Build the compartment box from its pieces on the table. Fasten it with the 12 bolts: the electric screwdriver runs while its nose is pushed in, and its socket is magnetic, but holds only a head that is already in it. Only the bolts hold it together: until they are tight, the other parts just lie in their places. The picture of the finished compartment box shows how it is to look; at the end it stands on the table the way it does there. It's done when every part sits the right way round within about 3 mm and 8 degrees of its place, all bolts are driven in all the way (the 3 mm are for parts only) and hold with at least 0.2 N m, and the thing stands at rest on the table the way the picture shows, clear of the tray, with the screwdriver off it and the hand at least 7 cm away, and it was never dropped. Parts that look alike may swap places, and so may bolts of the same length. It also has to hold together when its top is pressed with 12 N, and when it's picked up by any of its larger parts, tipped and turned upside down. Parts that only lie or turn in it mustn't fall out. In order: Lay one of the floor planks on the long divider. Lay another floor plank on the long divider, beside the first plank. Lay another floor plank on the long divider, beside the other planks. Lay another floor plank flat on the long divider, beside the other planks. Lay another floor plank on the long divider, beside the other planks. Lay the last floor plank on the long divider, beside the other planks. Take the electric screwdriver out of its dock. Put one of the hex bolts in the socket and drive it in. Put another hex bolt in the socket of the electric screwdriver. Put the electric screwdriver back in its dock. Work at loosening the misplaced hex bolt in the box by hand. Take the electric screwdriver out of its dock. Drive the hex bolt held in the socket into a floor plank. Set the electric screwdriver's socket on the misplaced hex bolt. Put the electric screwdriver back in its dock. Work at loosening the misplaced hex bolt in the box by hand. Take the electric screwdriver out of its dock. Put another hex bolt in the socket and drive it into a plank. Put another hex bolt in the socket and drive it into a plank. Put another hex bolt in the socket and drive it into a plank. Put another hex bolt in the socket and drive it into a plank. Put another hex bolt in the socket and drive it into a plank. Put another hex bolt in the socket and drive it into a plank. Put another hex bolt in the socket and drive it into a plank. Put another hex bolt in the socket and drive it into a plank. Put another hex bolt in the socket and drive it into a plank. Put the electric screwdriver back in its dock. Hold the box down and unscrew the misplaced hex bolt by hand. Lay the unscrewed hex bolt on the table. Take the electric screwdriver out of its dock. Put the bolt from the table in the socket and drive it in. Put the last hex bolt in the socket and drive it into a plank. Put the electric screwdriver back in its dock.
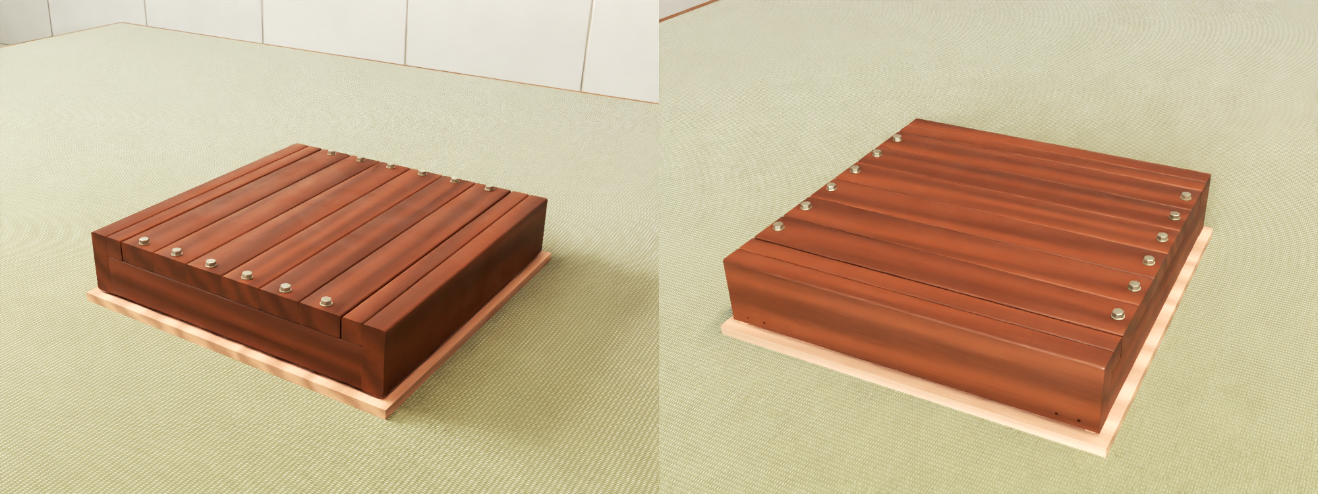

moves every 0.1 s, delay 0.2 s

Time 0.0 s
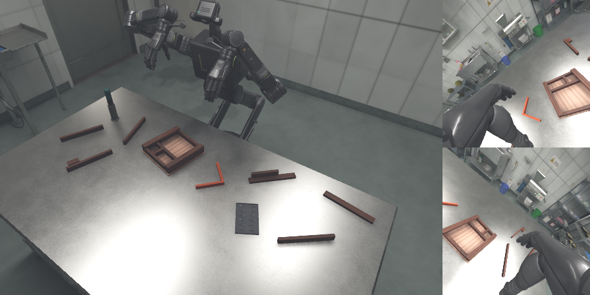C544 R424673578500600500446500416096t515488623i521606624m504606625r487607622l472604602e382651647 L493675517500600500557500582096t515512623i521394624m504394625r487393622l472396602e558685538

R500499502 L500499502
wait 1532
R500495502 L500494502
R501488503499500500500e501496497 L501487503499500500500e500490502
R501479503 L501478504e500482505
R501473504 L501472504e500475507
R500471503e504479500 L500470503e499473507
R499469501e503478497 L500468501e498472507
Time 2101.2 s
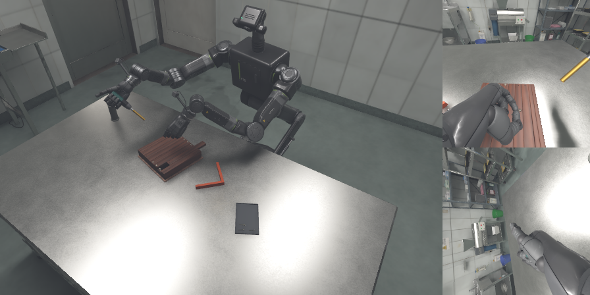C544 R371695524481490402432573506000t566595580i522543571m505542571r489540570l471546572e433722626 L434738521454580539547485587000t518460606i519447608m506456565r490458557l478459552e537735524

R495503489498498494500 L492496495504494503500
R497502491498498495500 L495496497503496502500
R498502493498498496500
R499499495499499497500 L501498500500499501500
hold
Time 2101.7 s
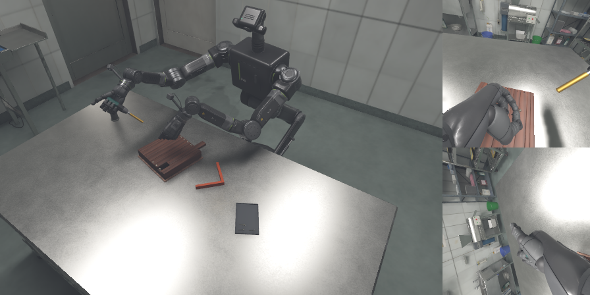C544 R367698518484486402441581498000t566595580i522543571m505542571r489540570l471546572e434718620 L428737518445574540538479590000t518460606i519447608m506456565r490458557l478459552e533734526

hold
hold
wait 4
R501498500500500499500
hold
hold
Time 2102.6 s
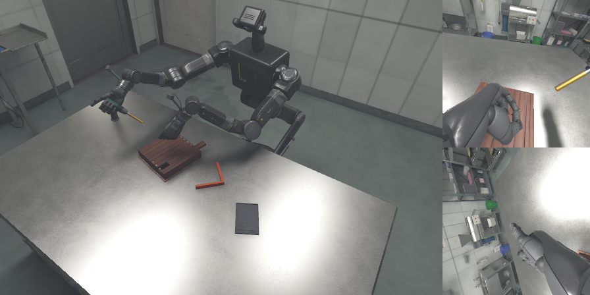C544 R367698517485486402443582497000t566595580i522543571m505542571r489540570l471546572e434717618 L428737518445573540538480590000t518460606i519447608m506456565r490458557l478459552e533734526

hold
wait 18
R508503499502501499500 L501498500
R518511497505503497500e502507502 L500498500
R527519495507504495500 L499497501
R529521494508505495500 L498497501
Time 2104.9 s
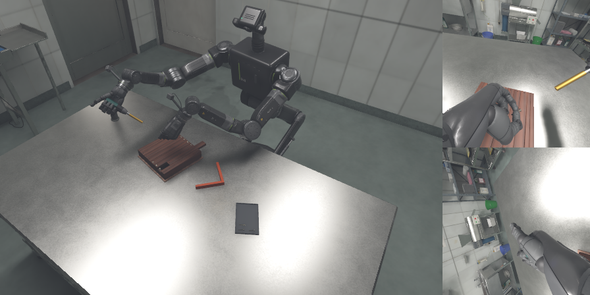C544 R367698516484485402443582497000t566595580i522543571m505542571r489540570l471546572e435717618 L428737518445573540538480590000t518460606i519447608m506456565r490458557l478459552e533734526

R527518494507504496500 L498497501
R519511496504503498500 L499498501
R511504498502501499500 L500498501
R506500499501500499500
L501498500
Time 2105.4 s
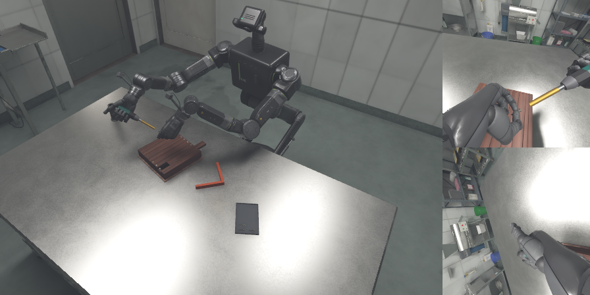C544 R378708514477497403449585510000t566595580i522543571m505542571r489540570l471546572e437723618 L426736519445573540537480590000t518460606i519447608m506456565r490458557l478459552e532733527

hold
hold
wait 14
Lt500498500
hold
hold
